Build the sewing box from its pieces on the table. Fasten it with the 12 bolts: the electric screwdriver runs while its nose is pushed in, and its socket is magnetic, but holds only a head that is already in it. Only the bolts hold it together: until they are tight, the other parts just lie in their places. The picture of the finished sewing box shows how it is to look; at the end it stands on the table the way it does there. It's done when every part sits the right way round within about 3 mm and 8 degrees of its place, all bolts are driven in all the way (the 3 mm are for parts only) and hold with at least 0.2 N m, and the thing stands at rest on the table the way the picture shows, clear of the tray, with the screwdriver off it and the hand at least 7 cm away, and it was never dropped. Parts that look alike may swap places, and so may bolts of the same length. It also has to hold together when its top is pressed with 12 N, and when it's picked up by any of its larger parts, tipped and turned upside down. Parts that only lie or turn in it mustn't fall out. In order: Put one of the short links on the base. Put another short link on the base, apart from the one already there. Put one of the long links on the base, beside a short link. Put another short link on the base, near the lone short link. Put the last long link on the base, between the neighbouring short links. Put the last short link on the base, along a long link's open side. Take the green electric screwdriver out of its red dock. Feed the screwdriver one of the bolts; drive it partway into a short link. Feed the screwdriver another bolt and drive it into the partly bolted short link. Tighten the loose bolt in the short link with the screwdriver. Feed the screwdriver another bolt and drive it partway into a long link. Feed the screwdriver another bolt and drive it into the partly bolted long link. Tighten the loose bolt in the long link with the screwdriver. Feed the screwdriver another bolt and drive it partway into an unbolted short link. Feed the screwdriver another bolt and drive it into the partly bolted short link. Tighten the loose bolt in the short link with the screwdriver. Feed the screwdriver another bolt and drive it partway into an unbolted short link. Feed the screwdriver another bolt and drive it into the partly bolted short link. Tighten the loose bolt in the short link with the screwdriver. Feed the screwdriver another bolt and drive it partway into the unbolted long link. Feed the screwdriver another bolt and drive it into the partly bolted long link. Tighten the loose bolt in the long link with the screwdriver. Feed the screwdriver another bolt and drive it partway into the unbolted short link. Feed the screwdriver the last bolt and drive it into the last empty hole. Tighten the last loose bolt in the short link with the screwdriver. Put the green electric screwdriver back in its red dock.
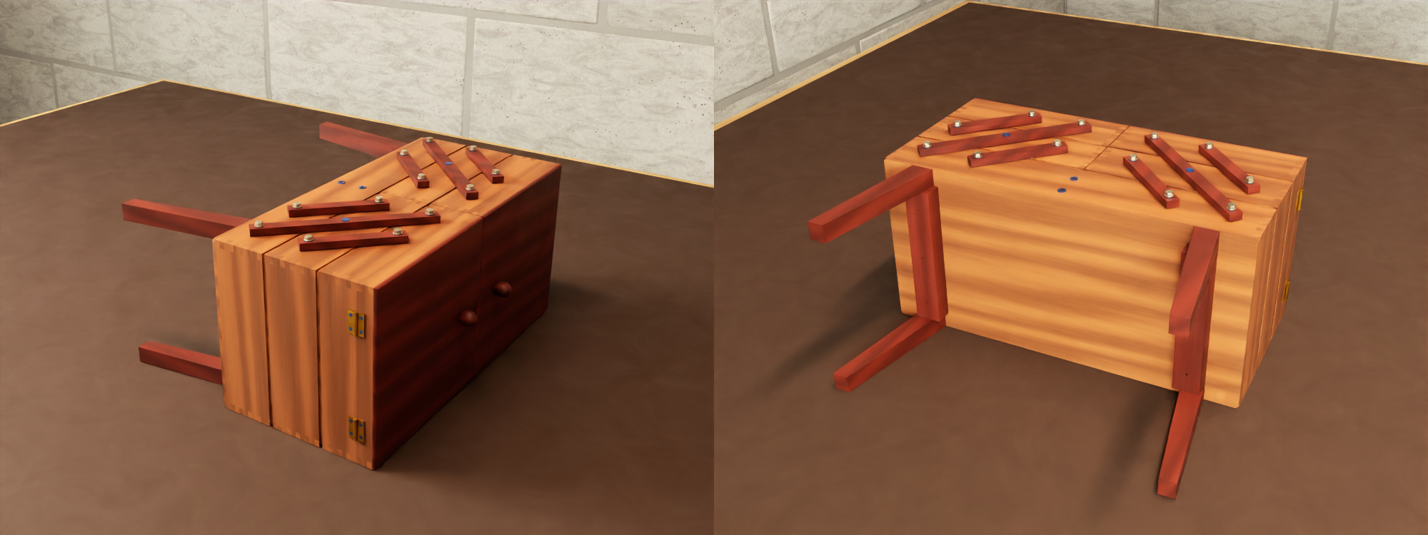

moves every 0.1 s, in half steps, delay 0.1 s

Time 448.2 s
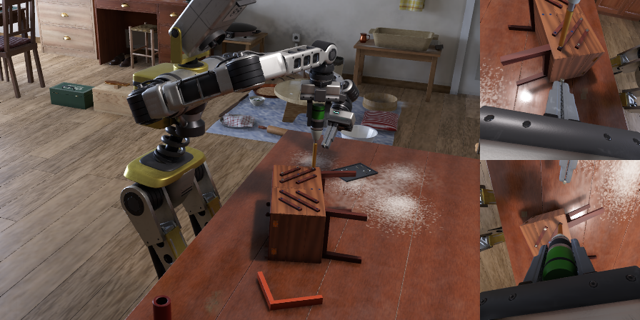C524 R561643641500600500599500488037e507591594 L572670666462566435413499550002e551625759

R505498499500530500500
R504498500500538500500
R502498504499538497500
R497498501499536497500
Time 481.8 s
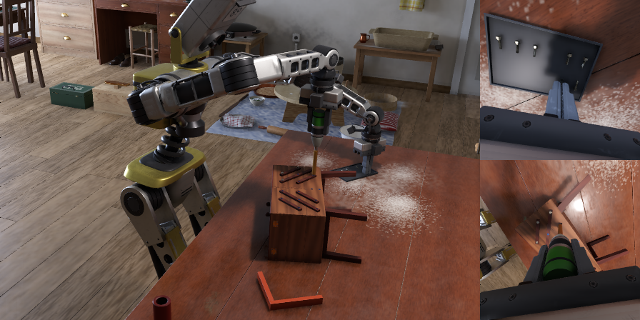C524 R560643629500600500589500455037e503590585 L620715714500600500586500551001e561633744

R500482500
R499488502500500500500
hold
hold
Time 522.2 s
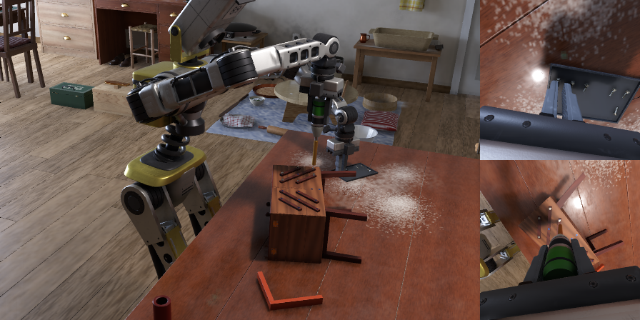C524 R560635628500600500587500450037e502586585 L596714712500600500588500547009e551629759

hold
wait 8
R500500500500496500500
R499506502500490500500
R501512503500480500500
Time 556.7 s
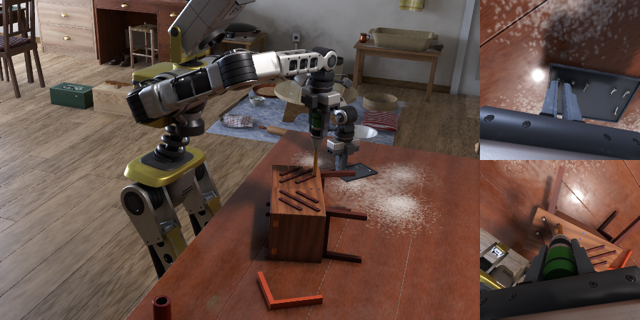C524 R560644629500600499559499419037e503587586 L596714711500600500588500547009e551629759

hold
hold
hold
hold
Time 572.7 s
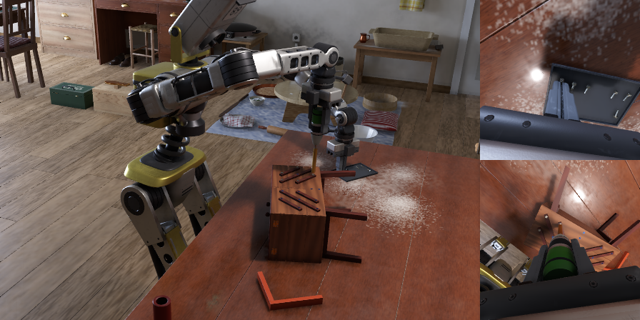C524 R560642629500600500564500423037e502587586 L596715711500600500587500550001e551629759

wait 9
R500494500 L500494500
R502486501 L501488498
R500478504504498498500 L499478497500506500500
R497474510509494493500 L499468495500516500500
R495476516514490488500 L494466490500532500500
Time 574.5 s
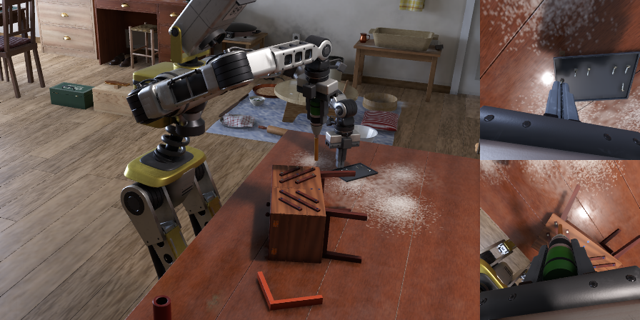C524 R559635635512598517573503432037e498586577 L594706708500600500599500512001e550627760

R497490524524484479500 L486482485500564500500
R500494523524482479500 L489480487500564500500
R503496523526482480500 L489478487500566500500
R505502524523484481500 L489478487500566500500
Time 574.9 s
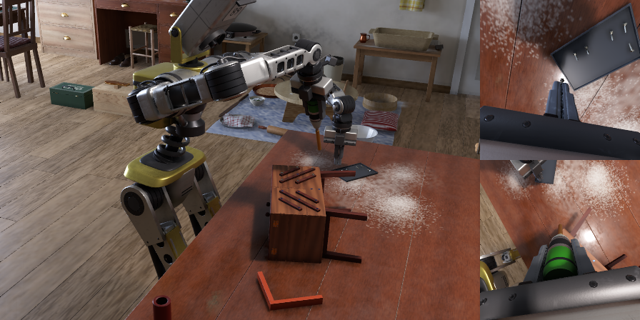C524 R559633640524590537581502442037e495592569 L591701705500600500594500465001e550625760

R507506520519486483500 L488478488500564500500
R507510520514490488500 L490478489500564500500
R504514516e502512497 L488480488500566500500
R504514512504498498500 L488482488500564500500
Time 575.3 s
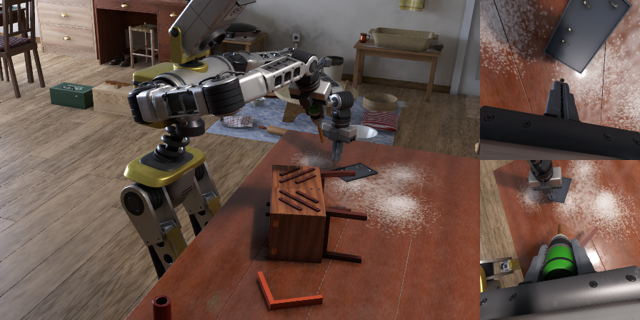C524 R561636645529582550586500450037e495598566 L589697702500600500566500425001e550625761

R502510508 L490482489500562500500
R502506504500500500500 L492480490500562500500
L492478490500564500500
L491478492500566500500
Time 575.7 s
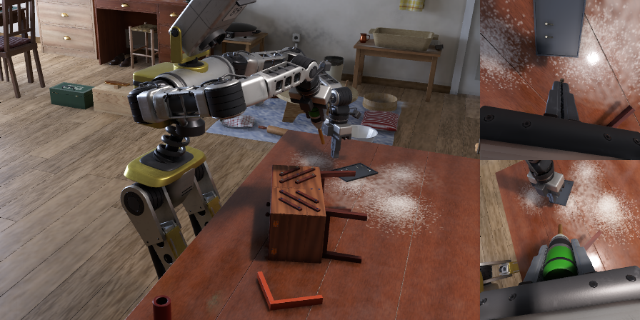C524 R561638646529581551587500450037e495599567 L587692700500600499524500403001e550624761

L492480493500566500500
L493480491500564500500e504490498
L496478491500564500500
L497478489500566500500
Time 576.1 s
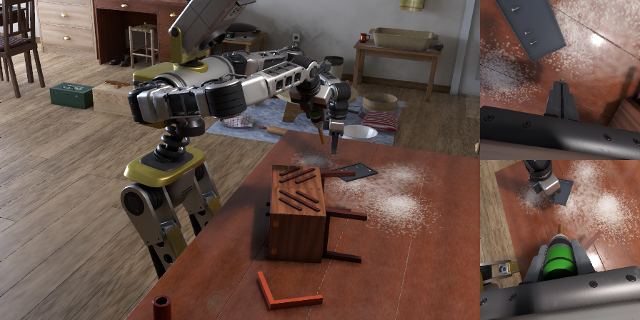C524 R561638646529581550587500450037e495598567 L586688698500600500476499403001e551622760

L497480489500566500500
L497478489500564500500
L498478492500564500500
L498480492500564500500
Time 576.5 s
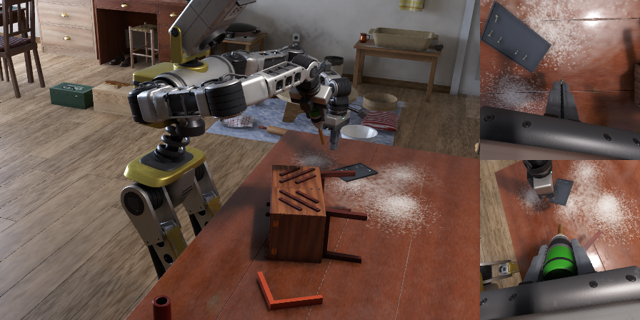C524 R561638646529581550587500450037e495598567 L585683696499600500433499425001e552622759

L500480488500564500500
L501480487500564500500
L501480487500564500500
L499480483497562498500
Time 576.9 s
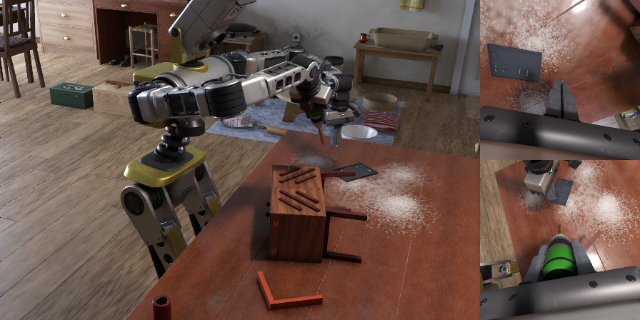C524 R561638646529581550587500450037e495598567 L585679693499600500406499465001e553622758

L495480476489558498500
L490484471477552500500
L484488465464542502500
L478488459452536506500
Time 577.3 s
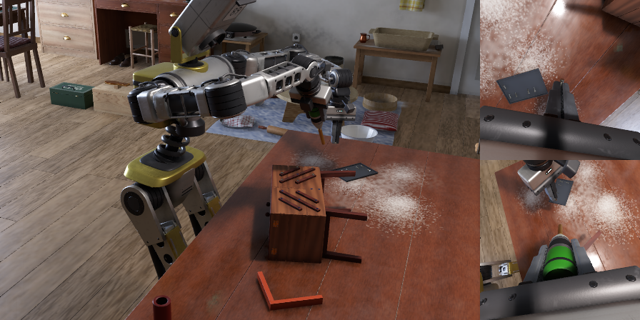C524 R561638646529581551587500450037e495598567 L584675688498599488400499506001e551621760

L477488453447534510500
L478488452446532512500
L478488452449532516500
L477488453452532518500e505502496
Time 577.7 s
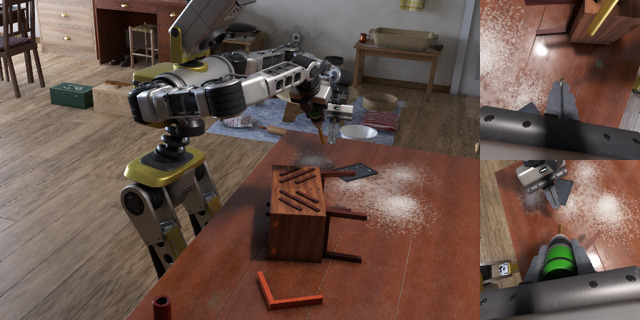C524 R561638646529581551587500450037e495598567 L579672678484587454405499531001e548622763

L475488452455528517500
L476490458466522515500
L480496467479514511500
L485496475490508506500
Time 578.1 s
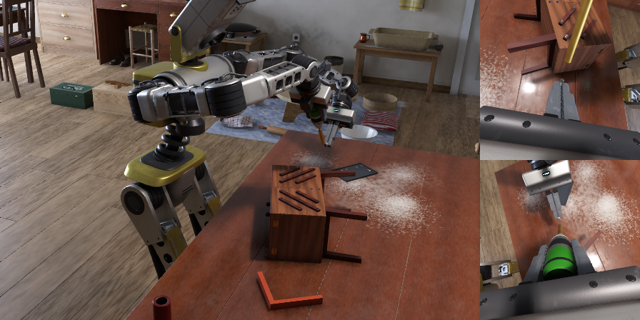C524 R561638646529581550587500450037e495598567 L574670668464568436412499548001e551624760

L490498485
L492500493
hold
L500498500
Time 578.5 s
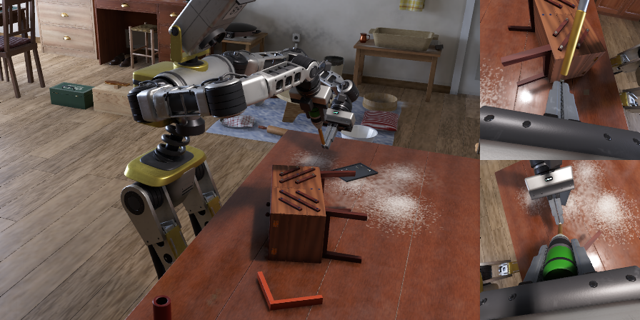C524 R561638646529581550587500450037e495598567 L572670665462565435413499550001e551625759

hold
hold
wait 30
R498496499
hold
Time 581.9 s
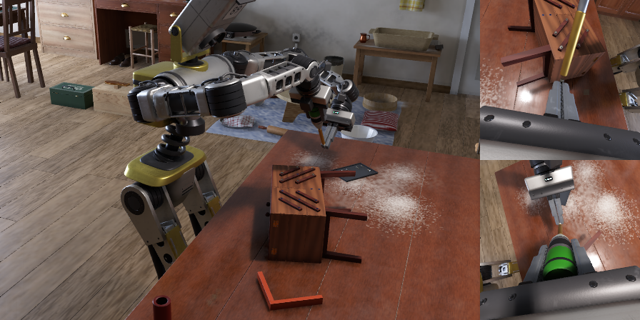C524 R561638646529581550587500450037e495598566 L572670665462566435413499550001e551625759

Re498510503 Le499512502
hold
R500500500 L500500500e499518502
R500496500
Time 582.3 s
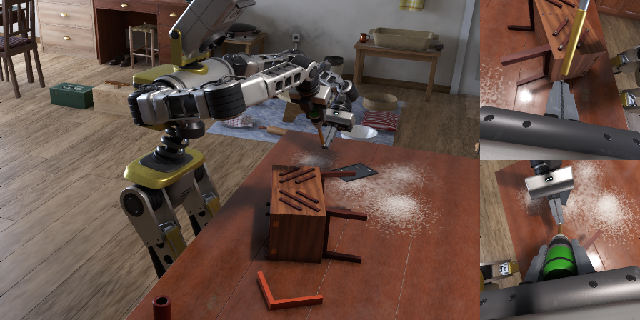C524 R561637646529581551587501450037e495600567 L572670665462566435413499550001e551627760

hold
hold
hold
R500500500
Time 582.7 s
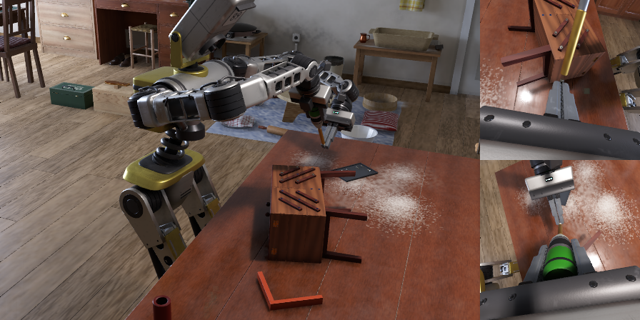C524 R561638646529581550587500450037e495600567 L572670665462566435413499550001e551628760

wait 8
R502498501
R502502504
R503504507
R505506508
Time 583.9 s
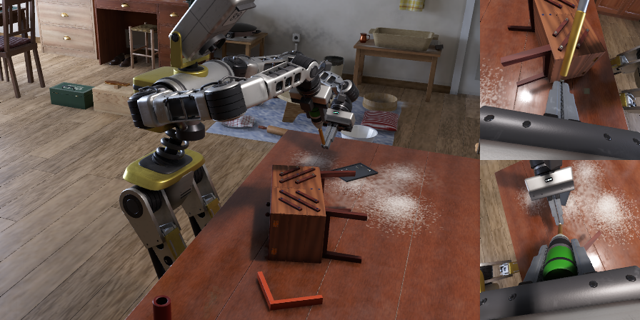C524 R562638647529581550587500450037e496601568 L572670665462566435413499550001e551628760

R505506508
R503508507
R503508507 L498498499
R505512508
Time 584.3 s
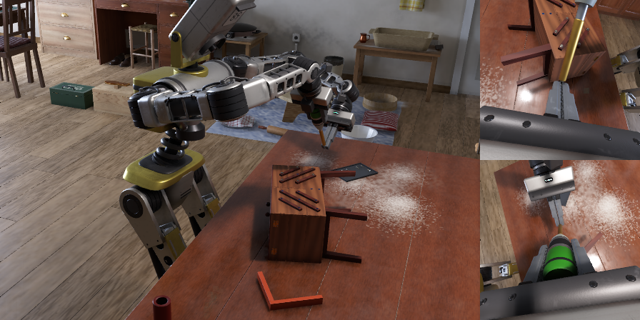C524 R562639648529582550587500450037e497601569 L572670666462566435413499550001e551628760

R504512509
R505512508
R505510508
hold
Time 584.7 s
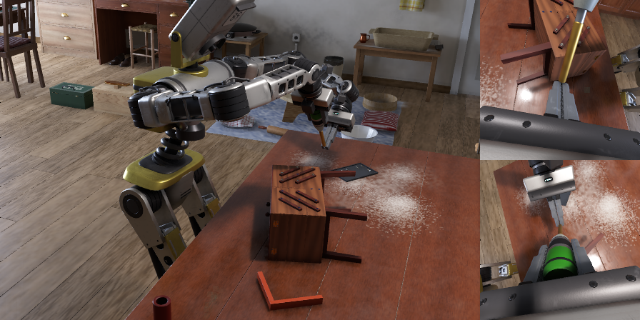C524 R563641649528582550587501450037e498602569 L573671666463567435413499549001e551628760

R502504504
R499502502
R496498500
R497496498
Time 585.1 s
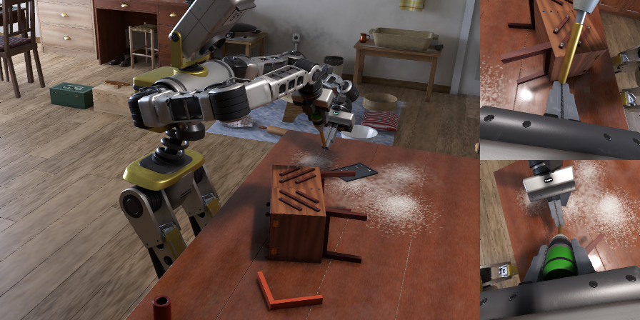C524 R563641649528581551587501450037e497601569 L572671666462566436413499550001e551628760

R497496498
hold
hold
hold
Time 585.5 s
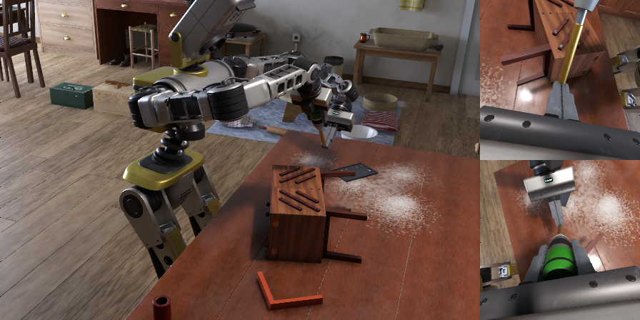C524 R562640649529581550587500450037e497601569 L572670666462566435413499550000e551628760

hold
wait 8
L500500500498500499514
L500500500498500499512
hold
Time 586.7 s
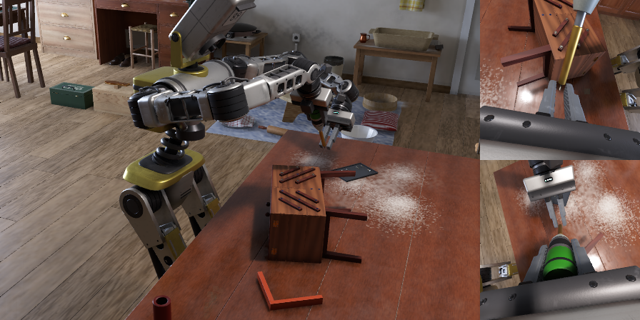C524 R562640649529581550587500450037e497601569 L572670665462566435413500550013e551628760

R501494498
R498492496
R496486491 L501496505
R493482484 L506490510
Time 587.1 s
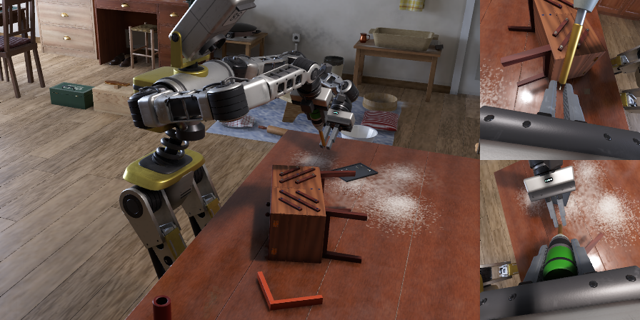C524 R562639648529581551587501450037e496601568 L572670666462566435413500550012e551628760

R487478471493500503500 L510488518505496499500
R481480458487500506500 L515494525513492494500
R478482447483500509500 L519506530523484488500
R475486443481500512500 L524522533535476484500
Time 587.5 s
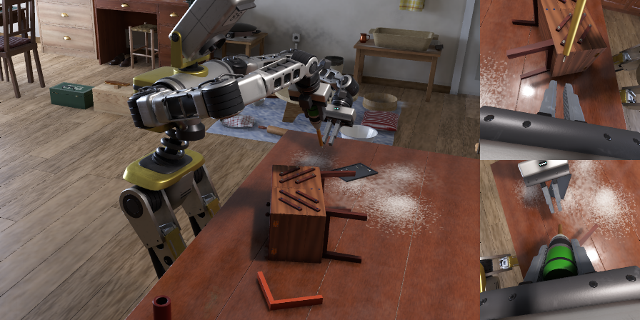C524 R558635640525586544587500450037e493598566 L575669671469573439410499544012e549626762

R474486438478500513500 L525532536544472482500
R472484437478500513500 L525534536548470482500
R472486437478500513500 L523532539550468486500
R473488435477500514500e482474499 L523530544551468489500
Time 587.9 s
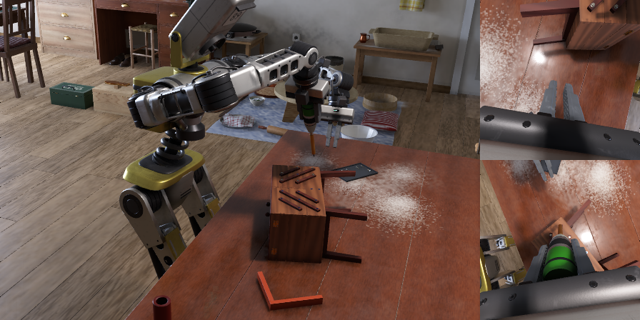C524 R553632626517594529587500450037e489593564 L581676679490593464403499523012e550625761

R475492436477500514500 L523530547550468490500
R476492439478500513500 L526532546546468493500
R476496439478500513500 L537534548537468496500
R477498437477500512500 L546536551523468500500
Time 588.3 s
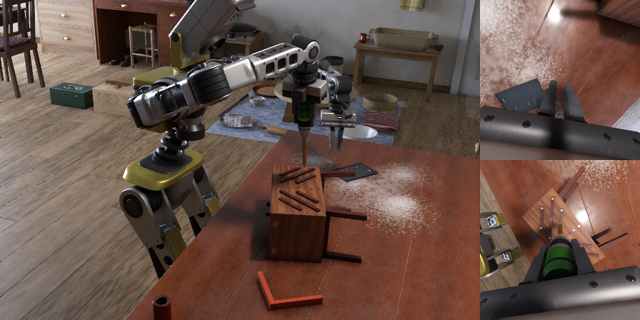C524 R547631613507599513587501450037e486589564 L587683689500600495400500499012e554626756

R481502442479500511500 L558536555512470500500
R485504454483500509500 L568536557503470499500
R496510467490500506500 L575540558500470500500e501502498
R505512480495500504500 L578544560500472500500
